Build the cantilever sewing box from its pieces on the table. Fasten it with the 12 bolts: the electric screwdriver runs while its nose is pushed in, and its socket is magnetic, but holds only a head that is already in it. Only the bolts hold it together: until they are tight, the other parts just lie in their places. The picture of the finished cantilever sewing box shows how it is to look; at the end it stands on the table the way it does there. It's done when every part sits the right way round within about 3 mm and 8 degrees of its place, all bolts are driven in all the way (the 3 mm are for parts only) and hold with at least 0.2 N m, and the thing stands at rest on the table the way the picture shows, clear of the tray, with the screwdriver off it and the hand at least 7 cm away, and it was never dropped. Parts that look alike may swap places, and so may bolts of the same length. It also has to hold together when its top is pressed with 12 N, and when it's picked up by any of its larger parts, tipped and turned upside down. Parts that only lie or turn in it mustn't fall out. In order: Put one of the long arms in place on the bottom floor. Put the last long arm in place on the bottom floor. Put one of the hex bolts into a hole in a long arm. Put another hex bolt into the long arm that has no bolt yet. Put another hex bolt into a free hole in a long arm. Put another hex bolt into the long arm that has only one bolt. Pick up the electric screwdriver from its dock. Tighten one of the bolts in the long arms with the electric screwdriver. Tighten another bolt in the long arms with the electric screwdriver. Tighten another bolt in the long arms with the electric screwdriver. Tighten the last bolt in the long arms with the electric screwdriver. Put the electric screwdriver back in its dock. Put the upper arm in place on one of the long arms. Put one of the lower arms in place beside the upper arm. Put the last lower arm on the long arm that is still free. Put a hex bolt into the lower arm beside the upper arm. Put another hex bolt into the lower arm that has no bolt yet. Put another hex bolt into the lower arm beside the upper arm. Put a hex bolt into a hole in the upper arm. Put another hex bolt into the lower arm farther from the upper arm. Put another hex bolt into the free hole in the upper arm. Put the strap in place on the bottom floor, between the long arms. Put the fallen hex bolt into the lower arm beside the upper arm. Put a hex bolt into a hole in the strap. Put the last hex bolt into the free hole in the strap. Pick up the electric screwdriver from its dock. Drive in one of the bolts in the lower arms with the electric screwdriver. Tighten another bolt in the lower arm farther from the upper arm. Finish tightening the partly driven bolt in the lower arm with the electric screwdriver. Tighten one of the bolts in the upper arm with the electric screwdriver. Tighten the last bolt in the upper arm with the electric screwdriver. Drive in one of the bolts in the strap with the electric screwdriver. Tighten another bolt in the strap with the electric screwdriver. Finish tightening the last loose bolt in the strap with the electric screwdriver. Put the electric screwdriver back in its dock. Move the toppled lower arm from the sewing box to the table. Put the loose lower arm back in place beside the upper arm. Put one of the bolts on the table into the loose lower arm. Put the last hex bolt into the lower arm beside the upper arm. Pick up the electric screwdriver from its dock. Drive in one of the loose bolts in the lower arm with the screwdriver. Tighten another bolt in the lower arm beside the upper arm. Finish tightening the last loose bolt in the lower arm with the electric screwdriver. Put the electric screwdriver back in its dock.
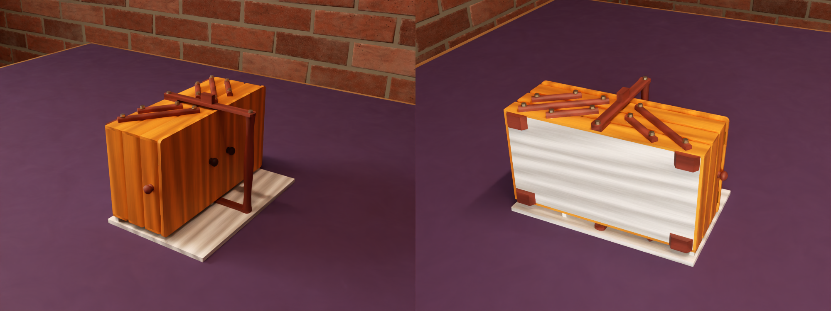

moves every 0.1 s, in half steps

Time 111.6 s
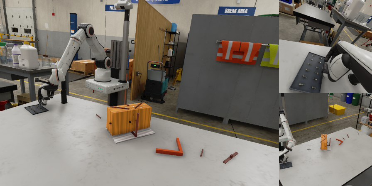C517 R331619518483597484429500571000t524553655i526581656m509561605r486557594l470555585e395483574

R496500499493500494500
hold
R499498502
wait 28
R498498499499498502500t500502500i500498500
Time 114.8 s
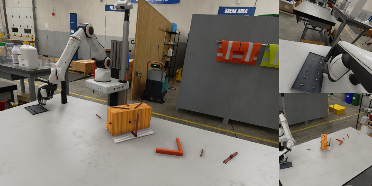C517 R331619518484597482429502571000t524553655i526581656m509561605r486557594l470555585e394482575

R494496492497490505500t500505500i500496500
R487498486492482508500i500496500
R485498486491476512500t500504500i500495500
R487500486491474512500t500499500i500498500
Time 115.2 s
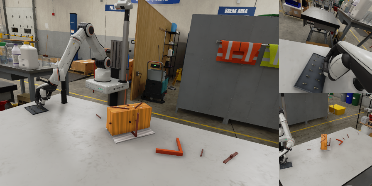C517 R329619515481595476421500561000t524557655i526578657m509561605r486557594l470555585e395481576

R491502487491478510500t500501499i500498499m500500499r500500498l500500498
R492506492492484508500t500502499i500498499m500500496r500500496l500500497
R495508497m500500496r500500496l500500496
R499506502m500500496r500500496l500501496
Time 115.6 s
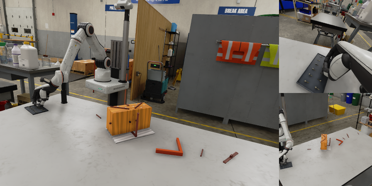C517 R327621512480593469414498551000t524558654i526576656m509561602r486557590l470555582e394481576

R501502502m500500496r500501497
Rr499501497l500501498
R502498507m500501497r499502498
R504498509
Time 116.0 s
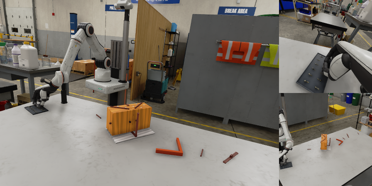C517 R327621512479593469414498551000t524558654i526576657m509562598r486558587l470557579e394481576

R506498510l500500499
R504498509
R504498509
R504498509l501500500
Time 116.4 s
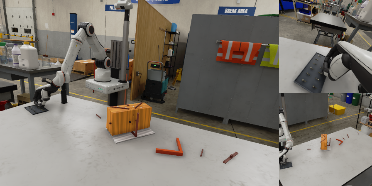C517 R328621514479593469414498551000t524558654i526576657m509563597r485559586l469557578e395480577

R504492507506508493500t500500499i500500499m500499502r500499502l501500501
R503484505511516488500t500497500i500502500m500500503r500498504l500500502
R506486510514520487500t500495500i499504500m500502505r500499507l500499502
R510492517512518487500m499502505r500498504l500500502
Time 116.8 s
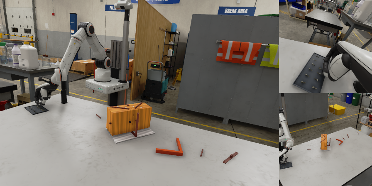C517 R329619516483596476420500560000t524555654i526578656m509563600r486557590l469556580e395481577

R511496519507510489500m500500503r500500503l500500502
R511498519m500500502l501500502
R507500514m500499502r500501501l501500502
Rl501500502
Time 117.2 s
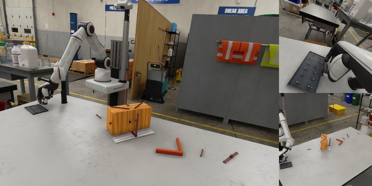C517 R332619520486597480423502563000t524553654i526581657m509563603r486557593l469556582e395480578

Rm500499502l500500502
R501498502l500499502
hold
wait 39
R496498499499502504500t500504500i500496500
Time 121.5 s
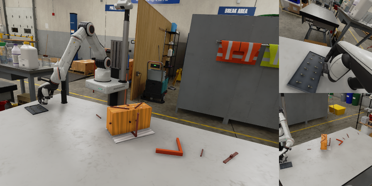C517 R332619520486597480422502563000t524553654i526581657m509562605r486557594l469555585e395480578

R489498487494504509500i500495500
R485500480490506514500t500504500i501495500
R485504480490506516500t500504501i500496500
R489508485490506514500t500499500i500499499
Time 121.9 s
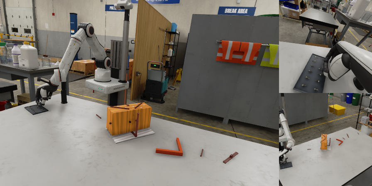C517 R328619515477594476425499566000t524557655i526576657m509562605r486557594l469555585e395482575

R494510492t500501499i500497498m500500498r500500498l501500498
R497506497t501502498i501496498m500500496r500500496l501501496
R499502502m500500495r500500496
R503500505m500500496r500500496l500501497
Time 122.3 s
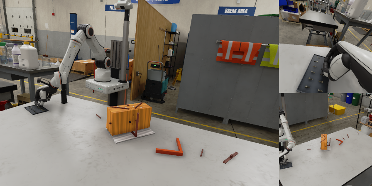C517 R327621514474593474426498567000t525557654i527575656m509562601r486557590l470556581e395484573

R504498507m500500496r500501497l500501497
R506498508r500501497
R506500510
R506500510
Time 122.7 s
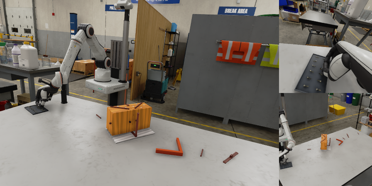C517 R328621515474593474426498567000t525557654i527574657m510562597r486558587l469557578e395483574

R506498508r500501499
R506494508503500495500i500498499
R505484512510498484500t500499500i500501500m499500502r500500502l501499502
R508480517514498479500t500497500i499504500m499499505l500500502
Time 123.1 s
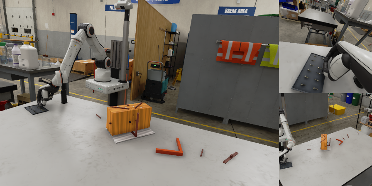C517 R330620517478595477426499567000t525557654i527575657m509562598r486559587l470557579e395482575

R515488522510498486500t500496500i499506500m500498506r499501505l500500504
R515498522503500495500m500499505r500500503l500500502
R509500515501500498500m500501503r500500503l500500502
Rr500499502l500499502
